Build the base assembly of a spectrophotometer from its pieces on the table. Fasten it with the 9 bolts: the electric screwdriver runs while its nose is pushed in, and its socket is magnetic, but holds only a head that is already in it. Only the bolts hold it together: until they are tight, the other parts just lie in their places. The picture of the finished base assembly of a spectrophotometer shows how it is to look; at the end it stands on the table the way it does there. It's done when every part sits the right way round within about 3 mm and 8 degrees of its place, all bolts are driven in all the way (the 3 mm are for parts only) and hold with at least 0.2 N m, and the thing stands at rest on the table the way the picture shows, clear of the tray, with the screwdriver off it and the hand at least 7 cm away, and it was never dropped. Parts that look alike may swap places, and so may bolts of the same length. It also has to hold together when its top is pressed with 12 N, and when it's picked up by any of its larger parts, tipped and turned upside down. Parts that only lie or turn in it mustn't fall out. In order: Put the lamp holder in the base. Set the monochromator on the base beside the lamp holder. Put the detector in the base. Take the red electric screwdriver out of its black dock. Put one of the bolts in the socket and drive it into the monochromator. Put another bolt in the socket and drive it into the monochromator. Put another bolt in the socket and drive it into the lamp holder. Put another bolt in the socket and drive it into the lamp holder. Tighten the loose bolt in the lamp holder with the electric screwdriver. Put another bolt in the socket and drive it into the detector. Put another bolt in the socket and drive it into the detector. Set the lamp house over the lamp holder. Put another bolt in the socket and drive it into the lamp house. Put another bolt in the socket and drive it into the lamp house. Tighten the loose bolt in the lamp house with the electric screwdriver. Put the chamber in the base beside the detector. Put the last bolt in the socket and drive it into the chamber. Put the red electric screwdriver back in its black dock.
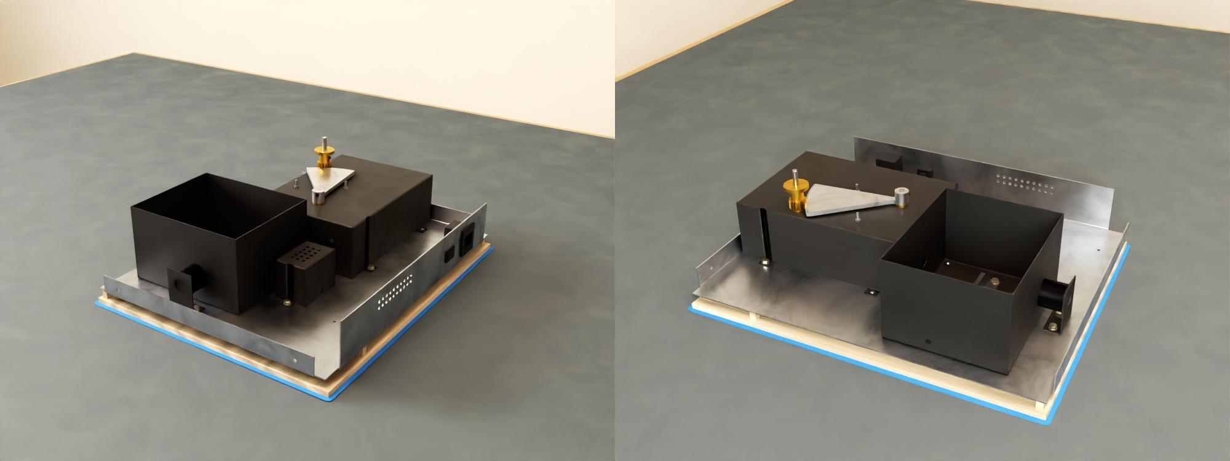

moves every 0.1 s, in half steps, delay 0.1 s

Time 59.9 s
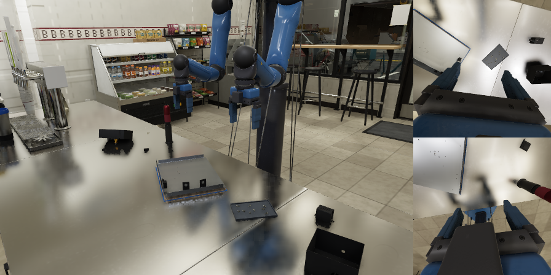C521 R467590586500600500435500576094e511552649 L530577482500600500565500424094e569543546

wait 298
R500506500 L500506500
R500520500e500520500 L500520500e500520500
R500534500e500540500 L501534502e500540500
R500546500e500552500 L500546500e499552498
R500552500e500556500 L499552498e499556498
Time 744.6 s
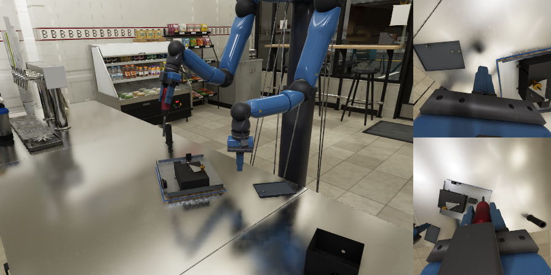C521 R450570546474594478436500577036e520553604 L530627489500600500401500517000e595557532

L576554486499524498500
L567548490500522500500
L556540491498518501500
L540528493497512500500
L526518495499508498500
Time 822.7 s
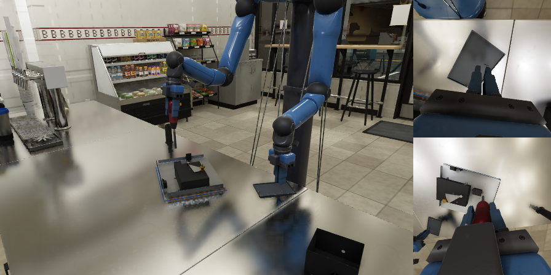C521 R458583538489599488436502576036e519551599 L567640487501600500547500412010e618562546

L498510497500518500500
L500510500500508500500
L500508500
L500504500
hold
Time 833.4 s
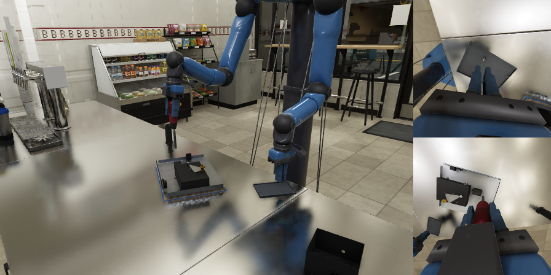C521 R458583538489599488436502576036e519551599 L568638489501600501408501460010e619562547

L502516503500520500500
L503514500500510500500
L502510499
hold
L501500502500500500500
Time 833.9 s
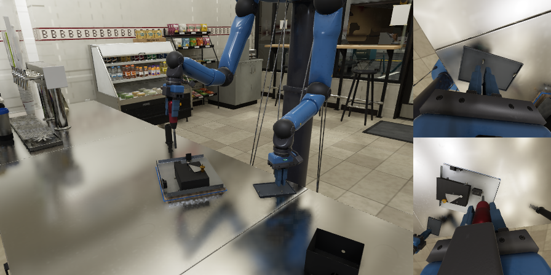C521 R458583538489599488436502576036e519551599 L568643489501600500403501477010e619562546

hold
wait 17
L500502500500502500500
L502504499
L503510500500504500500
L503514500500506500500
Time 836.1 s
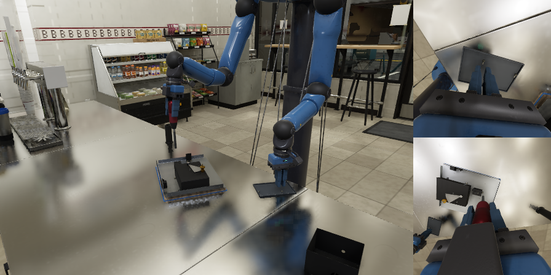C521 R458583538489599488436502576036e519551599 L568644489501600500402501479010e619562546

L501516502500506500500
L500514500500504500500
L502512499
L502510499
L500508500
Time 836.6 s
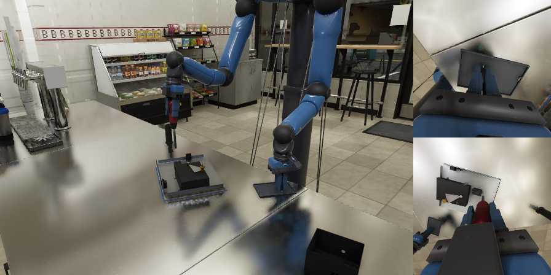C521 R458583538489599488436502576036e519551599 L568648489501600500402501482010e618562545

L501506502
hold
L501502502500502500490
hold
L501502502500500500500
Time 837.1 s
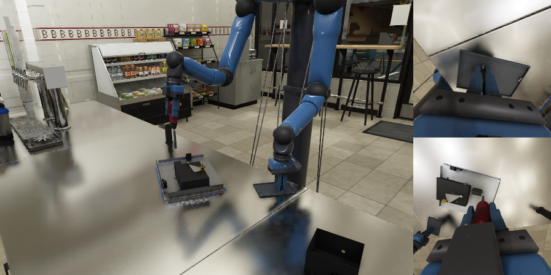C521 R458583538489599488436502576036e519551599 L568649489501600500401501483008e618562545

hold
hold
hold
hold
hold
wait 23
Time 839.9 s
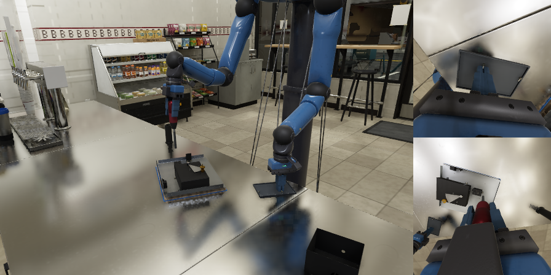C521 R458583538489599488436502576035e519551599 L568649489501600500402501483002e618562545

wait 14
L504498502
L504490502
L501480502501496502500
L498472501503488500500
L497474502506474501500
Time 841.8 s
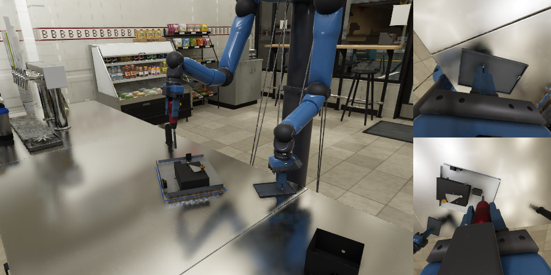C521 R458583538489599488436502576035e519551599 L568645489500600501402501478002e619562546

L496486505508454501500
L498494507511440502500
L496496508513436500500
L494496509513436500500
L494496509514436499500
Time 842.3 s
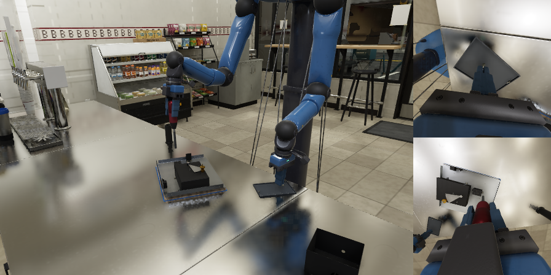C521 R458583538489599488436502576035e519551599 L567643491496599510428504431002e618562545

L496496508516434498500
L496496508515434496500
L496496508516436495500
L495496506516436495500
L493496508517436492500
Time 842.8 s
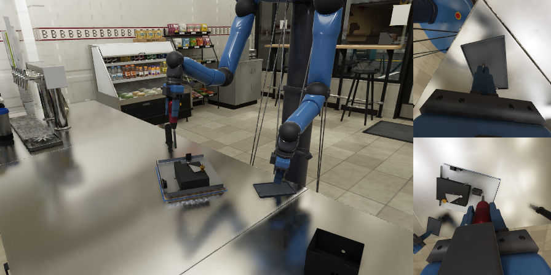C521 R458583538489599488436502576035e519551599 L566642493491598520476517404002e617562543

L494496509518436491500
L496494508518436491500
L496494508520436490500
L495496506520438490500
L495496506522438489500
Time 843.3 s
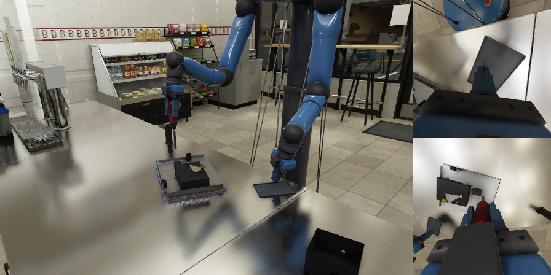C521 R458583538489599488436502576035e519551599 L564641495483594530542534416002e616562542

R512498493499498498500 L494496509523438488500
R532500486495492494500 L494496509522438486500
R559506476492486489500 L495496506524438485500
R585510464487482482500 L495494506526440485500
R601514458484478479500 L495494506526440485500
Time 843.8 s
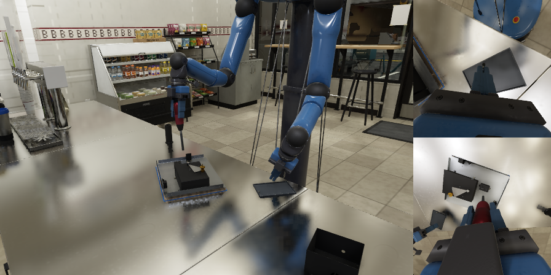C521 R470585533499598481429513570035e523553600 L562640498475589539585539465002e615562540

R604514455484478479500 L495494506527442483500
R605514454485478476500 L495494506527442483500
R604512455487478475500 L493494508528442481500
R605512457487480475500 L494496509530442480500
R605510457485482474500 L495496506530444480500
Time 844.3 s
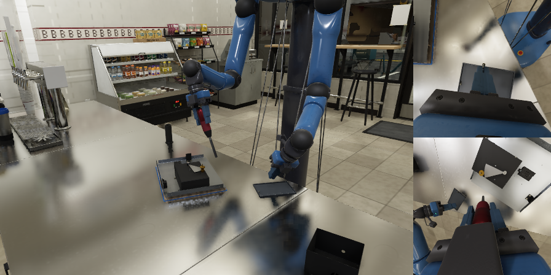C521 R499589520524592470422537551035e530555601 L560638499467583545594524526002e615561539

R607508456487482472500 L495494506531446482500
R605510457490482473500 L495494506533446481500
R594514462491486477500 L495496506533446478500
R574520472494490485500 L495494506535448477500
R550524483496494491500 L495494506531456482500
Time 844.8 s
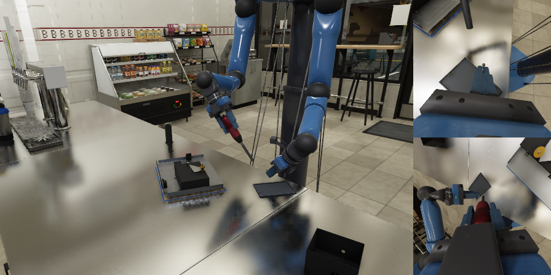C521 R524593510547582467426557536036e533555599 L559637501459576550573494569002e615561538

R527522493 L496496505520470487500
R513514498 L497496502510484493500
L498498501503494498500
hold
L501500502500500500500
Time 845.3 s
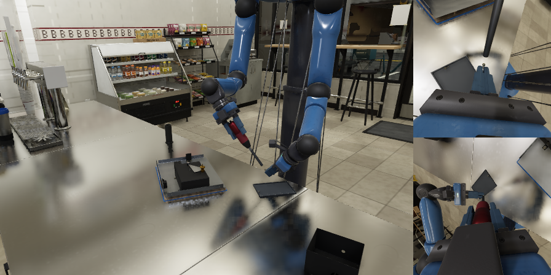C521 R529597508549580467427559534035e535556599 L558636502455573552556478580002e615561538

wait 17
R501500502
R503502500
R507506500
R512510499
R513512500
